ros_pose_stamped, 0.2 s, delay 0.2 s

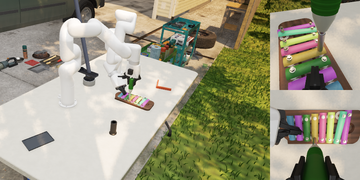R 401 -37 176, 0 2 -100, 100 4 0, 36. L 331 -3 49, 78 -26 -56, -31 -95 1, 0. Camera 1058 -1475 1010, -35 80 -49, 88 46 12
right_pose: {position: {x: 0.4010, y: -0.0373, z: 0.1755}, orientation: {x: -0.694, y: -0.720, z: -0.007, w: 0.005}}
right_gripper: {position: 0.0356}
left_pose: {position: {x: 0.3311, y: -0.0028, z: 0.0487}, orientation: {x: 0.874, y: -0.137, z: 0.460, w: 0.075}}
left_gripper: {position: 0.0000}

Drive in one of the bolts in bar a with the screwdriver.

right_pose: {position: {x: 0.3998, y: -0.0384, z: 0.1700}, orientation: {x: -0.694, y: -0.720, z: -0.005, w: 0.005}}
right_gripper: {position: 0.0256}
left_pose: {position: {x: 0.3303, y: 0.0000, z: 0.0438}, orientation: {x: 0.876, y: -0.138, z: 0.456, w: 0.072}}
left_gripper: {position: 0.0007}
